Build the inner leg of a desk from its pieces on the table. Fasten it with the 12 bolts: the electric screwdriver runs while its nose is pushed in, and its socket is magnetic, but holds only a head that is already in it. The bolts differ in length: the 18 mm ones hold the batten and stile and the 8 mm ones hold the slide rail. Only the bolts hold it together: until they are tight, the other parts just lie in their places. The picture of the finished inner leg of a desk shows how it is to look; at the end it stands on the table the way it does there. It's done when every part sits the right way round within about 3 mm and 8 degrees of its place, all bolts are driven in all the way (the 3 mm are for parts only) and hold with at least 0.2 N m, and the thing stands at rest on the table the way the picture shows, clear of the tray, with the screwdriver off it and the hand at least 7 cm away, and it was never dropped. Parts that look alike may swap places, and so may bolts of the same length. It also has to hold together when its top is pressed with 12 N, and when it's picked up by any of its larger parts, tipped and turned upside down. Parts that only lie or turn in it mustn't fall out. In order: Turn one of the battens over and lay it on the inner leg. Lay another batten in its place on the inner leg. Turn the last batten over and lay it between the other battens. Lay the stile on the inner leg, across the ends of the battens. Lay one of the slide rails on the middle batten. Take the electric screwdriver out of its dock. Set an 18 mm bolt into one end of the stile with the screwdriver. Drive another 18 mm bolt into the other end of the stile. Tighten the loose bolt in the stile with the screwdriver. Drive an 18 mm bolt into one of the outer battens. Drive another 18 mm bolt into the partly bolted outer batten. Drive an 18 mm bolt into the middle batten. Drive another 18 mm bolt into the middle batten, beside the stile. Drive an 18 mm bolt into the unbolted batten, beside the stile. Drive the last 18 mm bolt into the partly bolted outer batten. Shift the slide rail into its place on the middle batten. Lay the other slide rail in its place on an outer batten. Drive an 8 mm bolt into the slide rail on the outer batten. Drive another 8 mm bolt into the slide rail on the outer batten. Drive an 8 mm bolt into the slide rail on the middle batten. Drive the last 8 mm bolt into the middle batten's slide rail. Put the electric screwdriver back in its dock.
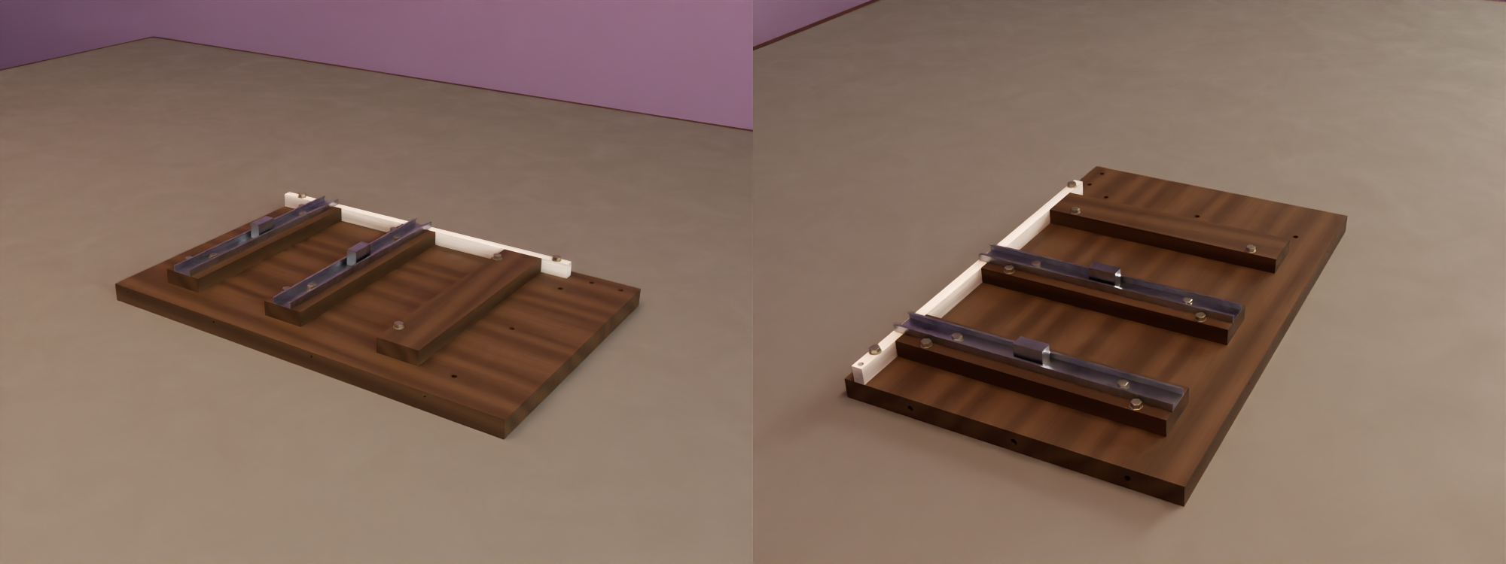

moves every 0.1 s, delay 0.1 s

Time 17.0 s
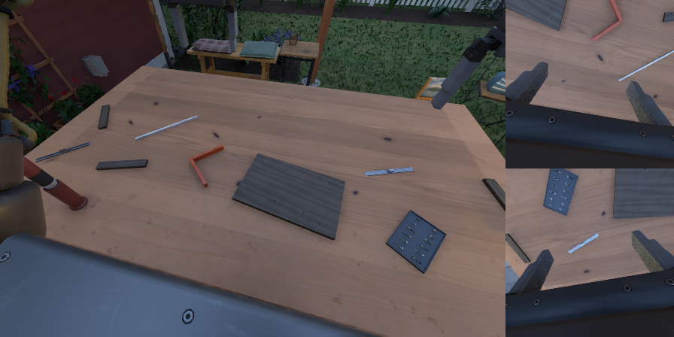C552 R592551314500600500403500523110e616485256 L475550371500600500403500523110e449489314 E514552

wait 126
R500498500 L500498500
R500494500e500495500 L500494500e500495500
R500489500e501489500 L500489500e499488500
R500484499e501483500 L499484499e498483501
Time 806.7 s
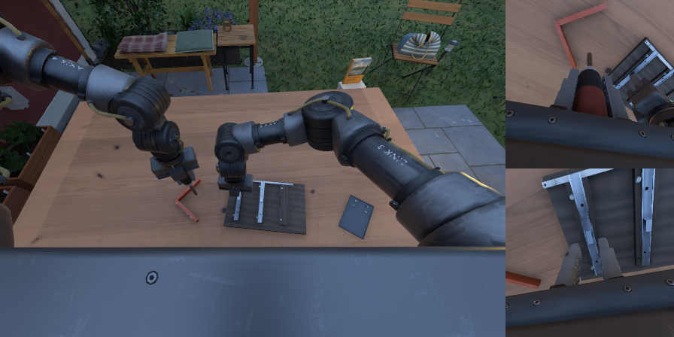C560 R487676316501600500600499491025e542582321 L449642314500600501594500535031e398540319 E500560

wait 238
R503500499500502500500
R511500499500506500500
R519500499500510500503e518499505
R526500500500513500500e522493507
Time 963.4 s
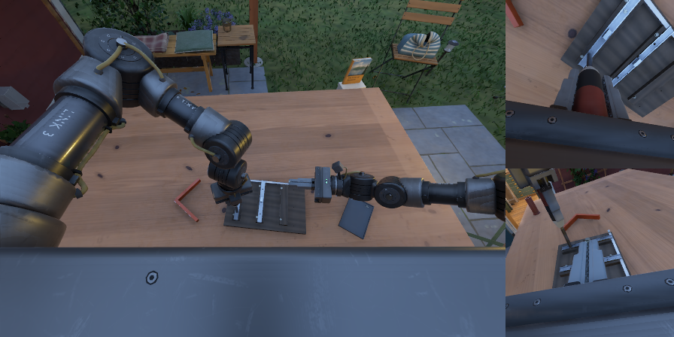C560 R532653317404522515516500599002e639593281 L486659303499600501594500535031e441558328 E500560

hold
hold
hold
hold
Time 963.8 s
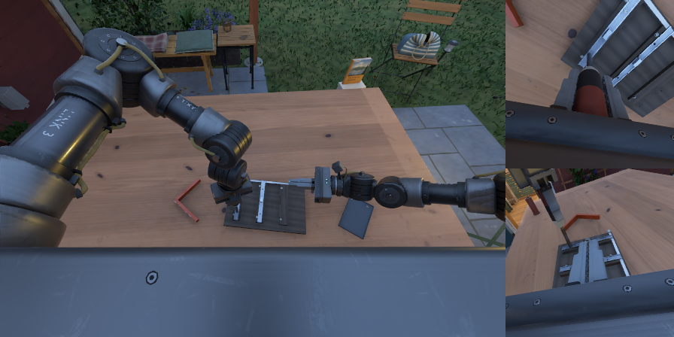C560 R532653317404522515516500599002e639593281 L486659303499600501594500535031e441558328 E500560

hold
hold
hold
hold
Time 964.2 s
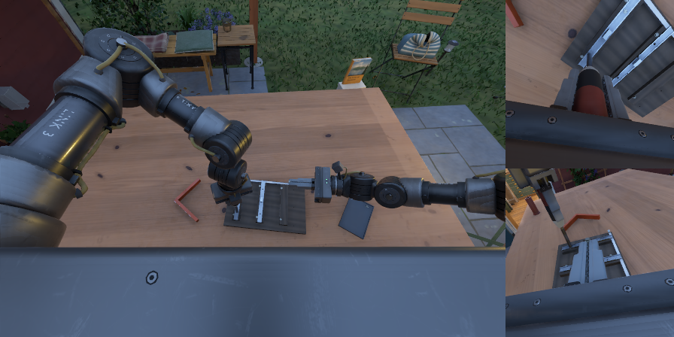C560 R532653317404522515516500599002e639593281 L486659303499600501594500535031e441558328 E500560

hold
hold
hold
hold
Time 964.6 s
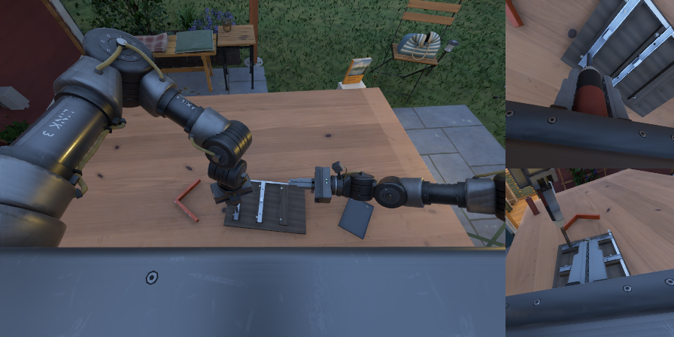C560 R532653317404522515516500599002e639593281 L486659303499600501594500535031e441558328 E500560

hold
hold
hold
hold
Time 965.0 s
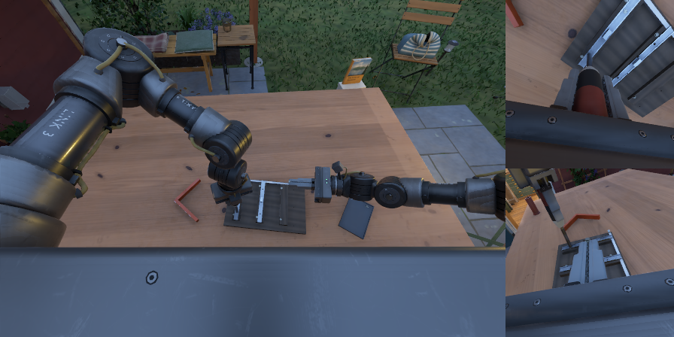C560 R532653317404522515516500599002e639593281 L486659303499600501594500535031e441558328 E500560

hold
hold
hold
hold
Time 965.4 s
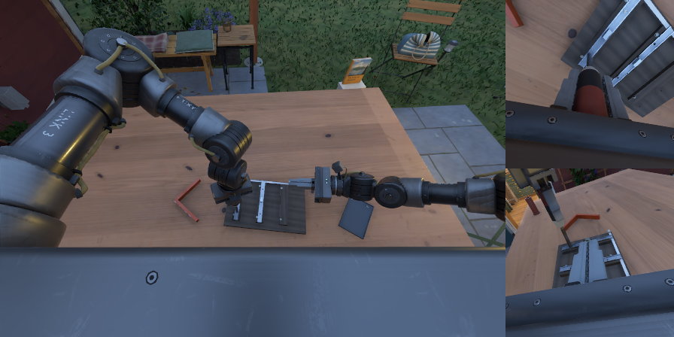C560 R532653317404522515516500599002e639593281 L486659303499600501594500535031e441558328 E500560

hold
hold
hold
hold
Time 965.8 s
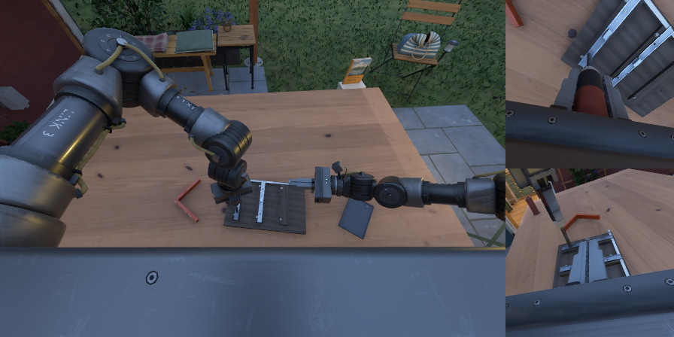C560 R532653317404522515516500599002e639593281 L486659303499600501594500535031e441558328 E500560

hold
hold
hold
hold
